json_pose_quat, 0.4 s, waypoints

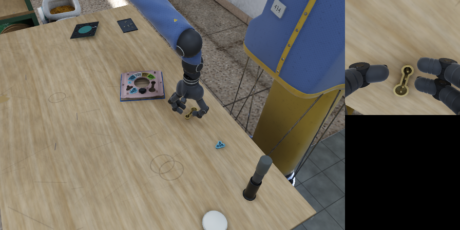R 460 -91 837, 1 0 -100, 60 -80 0, 36, tips 0 -30 159, 15 29 160, -15 28 160. Base. Camera 876 565 1696, -31 -59 -75, -89 45 1
{"arm": {"position": [0.460, -0.091, 0.837], "rotation": [0.001, 0.948, 0.318, 0.004], "gripper": 0.036, "thumb": [0.000, -0.030, 0.159], "index": [0.015, 0.029, 0.160], "middle": [-0.015, 0.028, 0.160]}, "base": [0.000, 0.000, 0.000]}

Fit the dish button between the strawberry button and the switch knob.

{"arm": {"position": [0.387, 0.055, 0.833], "rotation": [0.001, 0.923, 0.384, -0.001], "gripper": 0.037, "middle": [-0.015, 0.029, 0.160]}}
